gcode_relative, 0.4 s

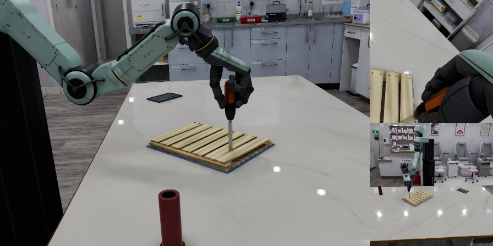R 497 523 169, 0 -1 -100, 27 96 -1, 19, tips 19 36 148, 31 72 149, 8 76 149, -14 51 67. Base. Camera 1287 -96 445, -82 48 -32, 52 85 -5

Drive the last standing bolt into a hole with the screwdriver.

G91 G1 X-1.6 Y5.2 Z7.8 A0.0 B0.0 C0.0 S4.1
